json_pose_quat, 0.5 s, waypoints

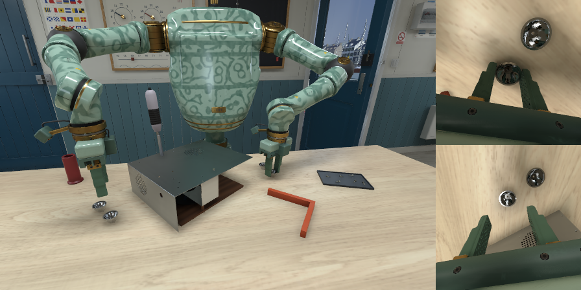R 524 -335 110, -1 0 -100, -95 -30 1, 54. L 369 159 24, -5 -2 -100, -46 89 1, 35. Base. Camera 981 -118 364, -93 12 -35, 14 99 -1
{"right": {"position": [0.524, -0.335, 0.110], "rotation": [0.004, 0.806, -0.592, -0.004], "gripper": 0.054}, "left": {"position": [0.369, 0.159, 0.024], "rotation": [0.024, 0.239, -0.971, 0.002], "gripper": 0.035}, "base": [0.000, 0.000, 0.000]}

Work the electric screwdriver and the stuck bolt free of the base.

{"right": {"position": [0.525, -0.335, 0.109]}, "left": {"position": [0.369, 0.158, 0.024], "rotation": [0.021, 0.240, -0.971, 0.003], "gripper": 0.054}}
